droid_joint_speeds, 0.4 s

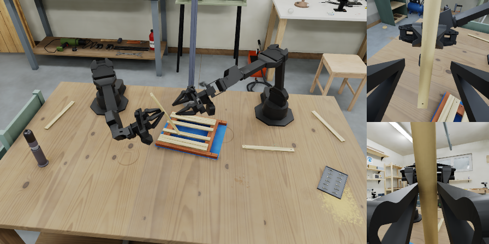R joints 25 36 79 114 97 64, 447 -88 289, -31 85 42, 94 33 2, 21. L joints 47 17 77 44 30 -49, 425 -28 293, 31 -85 -42, -94 -35 1, 56. Camera 1300 84 1005, -74 -7 -66, -10 100 0

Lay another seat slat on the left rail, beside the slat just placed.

[0.00, 0.01, 0.01, 0.03, 0.02, 0.03, 0.75, 0.01, 0.03, -0.04, -0.01, 0.00, 0.01, 0.15]
